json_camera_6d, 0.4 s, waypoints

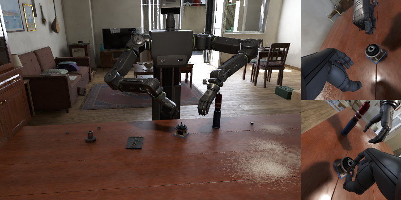R 105 92 1203, 2 94 34, 100 2 -9, 10, tips 13 24 90, 15 55 91, 5 38 53, -9 36 47, -18 35 43. L 280 59 1175, 1 94 34, 71 -24 66, 44, tips 13 -11 104, 18 -68 105, 3 -67 105, -10 -68 102, -23 -69 92. Base. Camera 582, -1 -94 -33
{"right": {"position": [0.105, 0.092, 1.203], "rotation": [0.089, -0.335, 0.938, 0.996, 0.015, -0.089], "gripper": 0.010, "thumb": [0.013, 0.024, 0.090], "index": [0.015, 0.055, 0.091], "middle": [0.005, 0.038, 0.053], "ring": [-0.009, 0.036, 0.047], "little": [-0.018, 0.035, 0.043]}, "left": {"position": [0.280, 0.059, 1.175], "rotation": [-0.703, -0.232, 0.672, 0.711, -0.243, 0.660], "gripper": 0.044, "thumb": [0.013, -0.011, 0.104], "index": [0.018, -0.068, 0.105], "middle": [0.003, -0.067, 0.105], "ring": [-0.010, -0.068, 0.102], "little": [-0.023, -0.069, 0.092]}, "base": [0.000, 0.000, 0.000]}

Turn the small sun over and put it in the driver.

{"right": {"position": [0.158, 0.102, 1.190], "rotation": [0.089, -0.337, 0.937, 0.996, 0.016, -0.089], "gripper": 0.000, "thumb": [0.015, 0.032, 0.088], "index": [0.016, 0.048, 0.087], "middle": [0.005, 0.038, 0.053], "ring": [-0.009, 0.036, 0.046], "little": [-0.018, 0.036, 0.043]}, "left": {"position": [0.280, 0.060, 1.175], "rotation": [-0.703, -0.233, 0.672, 0.711, -0.244, 0.660], "gripper": 0.044, "thumb": [0.013, -0.011, 0.104], "index": [0.018, -0.068, 0.105], "middle": [0.003, -0.068, 0.105], "ring": [-0.010, -0.068, 0.102], "little": [-0.023, -0.069, 0.092]}, "base": [0.000, 0.000, 0.000]}
